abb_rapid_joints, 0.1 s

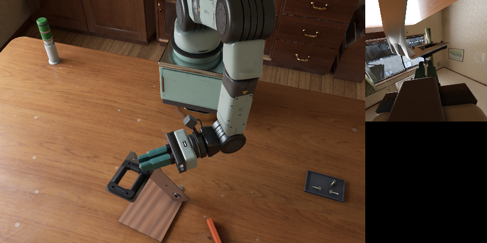R joints -29 54 -3 126 -97 82 -3, 444 -53 223, 56 -82 -10, 83 56 -4, 11. Camera 923 170 1002, -62 -16 -77, -26 96 1
MoveAbsJ [-29.1,53.5,-2.7,125.7,-96.6,82.3,-2.8], vmax, fine, tool0;
g_MoveTo 10.7;

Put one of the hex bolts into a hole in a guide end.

MoveAbsJ [-31.4,58.2,-4.4,124.0,-95.7,87.5,0.0], vmax, fine, tool0;
g_MoveTo 0.4;
